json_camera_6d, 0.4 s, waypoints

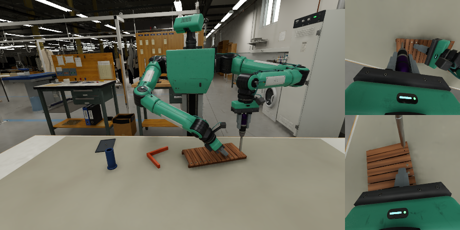R 268 194 852, 69 64 35, 17 33 -93, 0. L 336 52 799, 5 94 33, -100 7 -6, 29. Base. Camera 515, -4 -94 -33
{"right": {"position": [0.268, 0.194, 0.852], "rotation": [0.707, -0.698, -0.114, 0.171, 0.326, -0.930], "gripper": 0.000}, "left": {"position": [0.336, 0.052, 0.799], "rotation": [0.076, 0.325, -0.942, -0.996, 0.068, -0.057], "gripper": 0.029}, "base": [0.000, 0.000, 0.000]}

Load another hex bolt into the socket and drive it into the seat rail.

{"right": {"position": [0.268, 0.197, 0.855], "rotation": [0.710, -0.695, -0.114, 0.172, 0.328, -0.929], "gripper": 0.002}, "left": {"position": [0.336, 0.051, 0.799], "rotation": [0.077, 0.326, -0.942, -0.996, 0.068, -0.058], "gripper": 0.000}, "base": [0.000, 0.000, 0.000]}
